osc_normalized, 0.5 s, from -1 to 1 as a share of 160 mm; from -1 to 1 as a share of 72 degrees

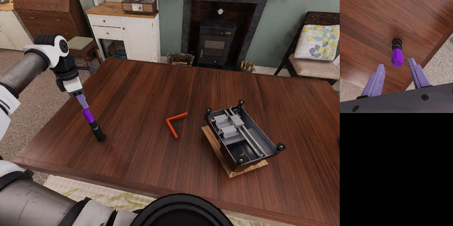R 629 438 259, 0 0 -100, -74 -68 0, 46. Base. Head 11 48. Camera 247 15 695, 66 13 -74, 19 -98 0

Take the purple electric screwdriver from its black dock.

[0.021, 0.050, -0.044, -0.001, -0.005, 0.144, 0.16, 0.000, 0.000, 0.000, 0.000, 0.000]
